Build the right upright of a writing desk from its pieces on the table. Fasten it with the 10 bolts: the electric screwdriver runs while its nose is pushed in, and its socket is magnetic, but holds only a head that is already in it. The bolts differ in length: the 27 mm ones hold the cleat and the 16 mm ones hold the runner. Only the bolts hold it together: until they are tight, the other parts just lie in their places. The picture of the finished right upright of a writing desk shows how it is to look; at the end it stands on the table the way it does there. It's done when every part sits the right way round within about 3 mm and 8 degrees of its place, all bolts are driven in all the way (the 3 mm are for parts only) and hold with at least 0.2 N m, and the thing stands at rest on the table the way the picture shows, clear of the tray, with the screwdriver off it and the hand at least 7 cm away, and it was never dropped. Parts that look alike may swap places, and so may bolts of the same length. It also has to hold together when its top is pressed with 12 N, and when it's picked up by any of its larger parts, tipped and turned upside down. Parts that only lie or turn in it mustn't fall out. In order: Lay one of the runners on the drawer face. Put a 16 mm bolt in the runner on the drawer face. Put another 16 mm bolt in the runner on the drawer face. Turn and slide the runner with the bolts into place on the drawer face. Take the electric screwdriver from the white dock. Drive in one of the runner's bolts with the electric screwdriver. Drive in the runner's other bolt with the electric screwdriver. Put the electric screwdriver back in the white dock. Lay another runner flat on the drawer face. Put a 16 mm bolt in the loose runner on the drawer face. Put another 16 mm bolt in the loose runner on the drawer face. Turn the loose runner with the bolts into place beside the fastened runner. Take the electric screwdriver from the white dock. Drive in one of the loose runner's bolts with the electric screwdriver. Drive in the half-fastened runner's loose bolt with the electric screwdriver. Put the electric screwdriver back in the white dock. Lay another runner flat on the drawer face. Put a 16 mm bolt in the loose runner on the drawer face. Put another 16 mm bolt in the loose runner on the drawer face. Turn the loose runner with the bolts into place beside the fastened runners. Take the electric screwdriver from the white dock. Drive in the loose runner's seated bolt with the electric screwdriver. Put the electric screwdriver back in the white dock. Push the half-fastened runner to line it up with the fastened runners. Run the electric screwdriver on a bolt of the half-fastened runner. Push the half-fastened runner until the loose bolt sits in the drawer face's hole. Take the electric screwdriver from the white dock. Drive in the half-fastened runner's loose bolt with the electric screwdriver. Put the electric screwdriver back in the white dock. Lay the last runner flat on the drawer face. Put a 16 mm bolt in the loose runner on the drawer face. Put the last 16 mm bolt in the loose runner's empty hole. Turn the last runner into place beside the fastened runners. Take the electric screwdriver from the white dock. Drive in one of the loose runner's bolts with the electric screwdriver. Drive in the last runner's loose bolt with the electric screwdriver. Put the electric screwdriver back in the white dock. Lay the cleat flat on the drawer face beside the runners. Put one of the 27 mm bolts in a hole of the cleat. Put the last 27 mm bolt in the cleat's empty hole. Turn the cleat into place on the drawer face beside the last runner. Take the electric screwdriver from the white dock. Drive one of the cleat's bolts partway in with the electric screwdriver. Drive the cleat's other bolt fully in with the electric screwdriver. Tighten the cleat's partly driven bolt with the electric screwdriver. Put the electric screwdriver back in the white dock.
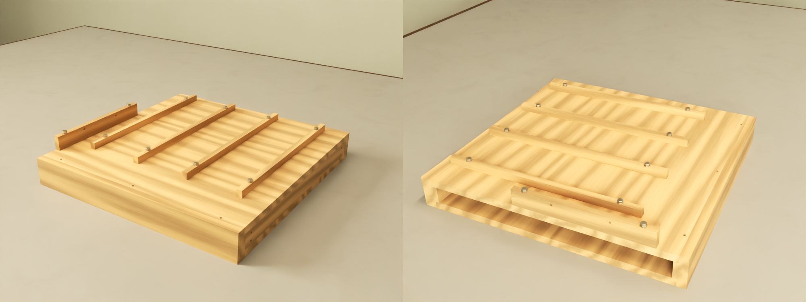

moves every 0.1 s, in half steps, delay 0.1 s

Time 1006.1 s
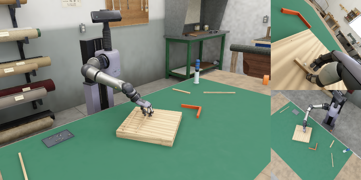C522 R513652531510599504593492464015t512525604i519553605m505553605r492534555e424591572

hold
hold
hold
hold
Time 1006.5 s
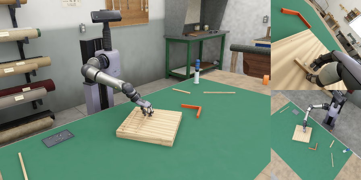C522 R513651531510599504593492464015t512525604i519553605m505553605r492534555e424591572

hold
hold
hold
hold
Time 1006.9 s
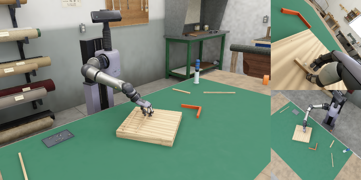C522 R513651531510599504593492464015t512525604i519553605m505553605r492534555e424591572

hold
hold
hold
hold
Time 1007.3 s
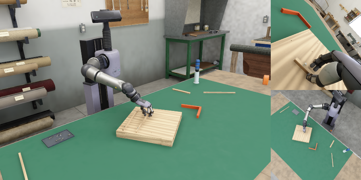C522 R513652531510599504593492464015t512525604i519553605m505553605r492534555e424591572

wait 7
R497492503
R496484505
R494472506
R495464507
R498468506
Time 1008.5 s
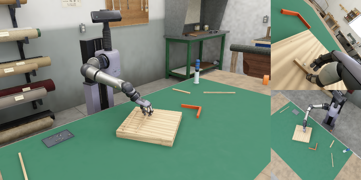C522 R513650532510599504593492464015t512525604i519553605m505553605r492534555e423590572

hold
hold
hold
R499496502
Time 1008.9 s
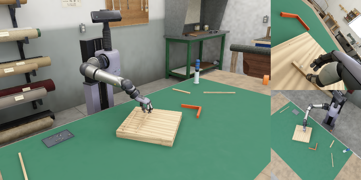C522 R512646532510599504593492464015t512525604i519553605m505553605r492534555e422588572

hold
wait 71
E509499
E530495
E560489
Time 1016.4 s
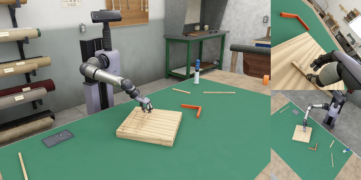C522 R512646532510599504593492464015t512525604i519553605m505553605r492534555e422588572

E592483
E620478
E641475
E653472
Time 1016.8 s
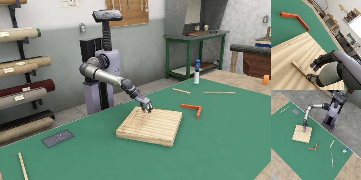C522 R512646532510599504593492464015t512525604i519553605m505553605r492534555e422588572

E656472
E649473
E633476
E608480
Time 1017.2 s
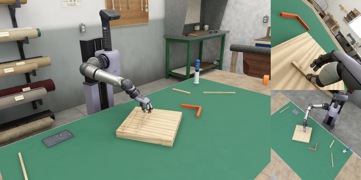C522 R512646532510599504593492464015t512525604i519553605m505553605r492534555e422588572

E576486
hold
hold
hold
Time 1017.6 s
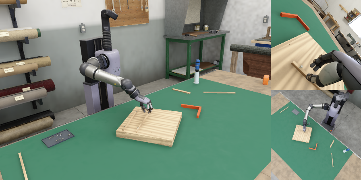C522 R512646532510599504593492464015t512525604i519553605m505553605r492534555e422588572

hold
hold
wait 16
R500488502
R500464502
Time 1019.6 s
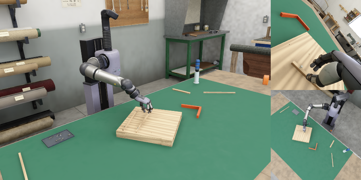C522 R512646532510599504593492464015t512525604i519553605m505553605r492534555e422588572

R500432502
R500402502
R500380502e495470507
R500368502
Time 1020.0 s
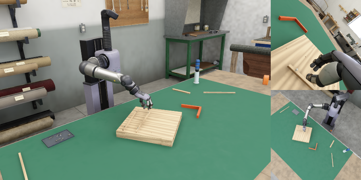C522 R512638532510599504593492464015t512525604i519553605m505553605r492534555e421586572

R501364504502498500500t500499500i500501500m500501500
R506364511506498499500
R519374528515496497500t500496500i500504500m500504500
R534400554527494495500m500504500
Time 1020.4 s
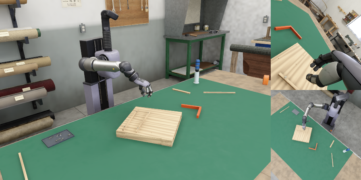C522 R512617532510599505593492464017t512525604i520554605m505554605r492534555e422580574

R551430580540490494500t500494500i500506500m500506500
R564452596551488492500t500495500i500505500m500505500
R569464605555486491500t500494500i500505500m500505500e553506500
R570468608557486489500t500494500i500506500m500505500
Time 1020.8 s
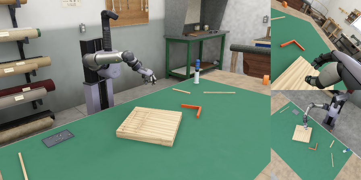C522 R519604543513596524594496467028t512519604i520560605m505560605r492534555e428575575

R568472609559486489500t500495500i500505500m500505500
R568474609559486489500t500494500i500506500m500506500
R570474610559486489500m500505500
R570474610557486489500t500493500i500507500m500506500
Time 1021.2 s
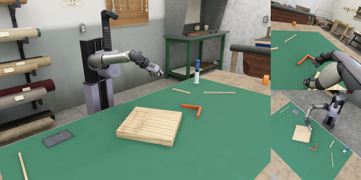C522 R530599561515583553596500473040t512513604i520566605m505566605r492534555e436577575

R570474608557488491500i500505500
R570474610557488489500t500493500i500507500m500507500
R570474610559488489500m500505500
R572474612559486489500t501493500i500507500m500507500e560542514
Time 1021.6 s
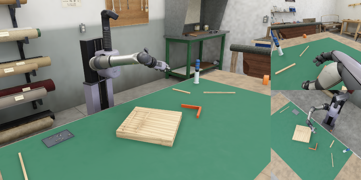C522 R541594578514562577598502481054t512506604i520573605m505572605r492534555e445580577

R572474612559486489500m500505500
R572476612557486491500t500492500i500507500m500507500
R572476612557488491500t500494500
R569474614559488491500t500493499i500506499m500507500
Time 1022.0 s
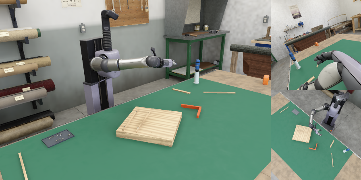C522 R553589596510534594599501489069t513499605i520580606m505580605r492534555e455586579

R566474611557488491500t500495499i500505499m500506500
R559478602551490490500t500495499i500505499m500506500
R549482583542492492500
R530490553
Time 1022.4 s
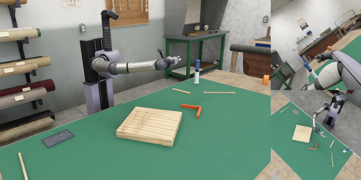C522 R563585613504504600600498496081t512491604i520588605m505588605r492534555e465593585

R515494527
hold
hold
hold
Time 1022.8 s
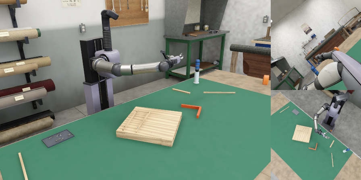C522 R567583619502492600600497498081t512490603i520589604m505589605r492534555e469596588

hold
B500501501
B503508505
B507522512
B511537519
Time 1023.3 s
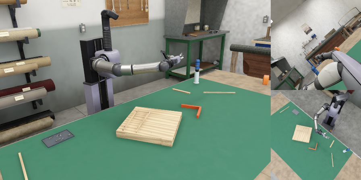C522 R567583620501492600600497498081t512490603i520589604m505589605r492534555e471596589

B514547525
B516551528
B515550528
B513543524
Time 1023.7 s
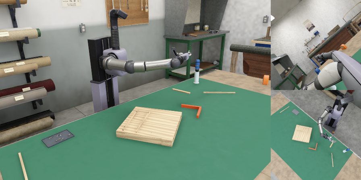C522 R588583643494492600600497505081t513490603i520589604m505589605r492534555e493596604

B509531517
B505515508
B503509505
B508516510
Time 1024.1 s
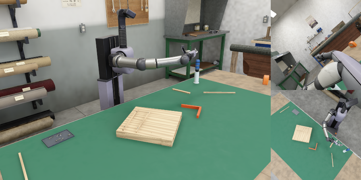C522 R602583661489492599599497511081t513490603i520589604m505589605r492534555e509596616

B514530518
B520542524
B522549528
B522549528
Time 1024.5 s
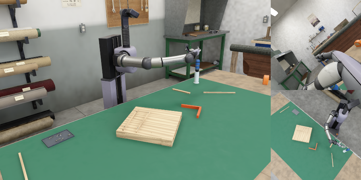C522 R613583674484492598599497515081t513490603i520589604m505589605r492534555e523596626

B520543525
B515532519
R495496497 B508518511
hold
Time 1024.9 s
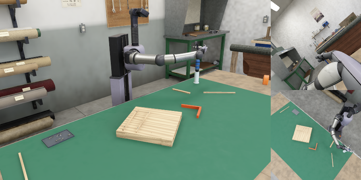C522 R633583698477492597597497523081t513490603i520589604m505589605r492534555e545596643

hold
hold
hold
hold
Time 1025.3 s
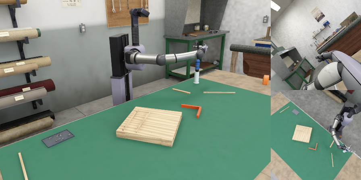C522 R632583699477492597597497523081t513490603i520589604m505589605r492534555e547596644

hold
hold
hold
hold
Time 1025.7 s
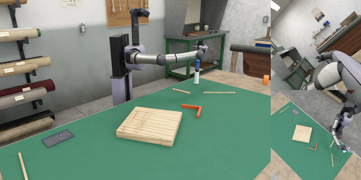C522 R633583699477492597597497523081t513490603i520589604m505589605r492534555e547596644

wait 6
R500500509
R500500513
R499500515
R499500511
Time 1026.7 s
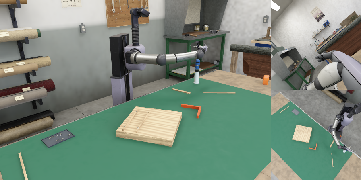C522 R633583700477492597597497523081t513490603i520589604m505589605r492534555e547596645

hold
hold
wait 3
Rt505503501i500499500
Rt527519502i500492500m500496499r500501504
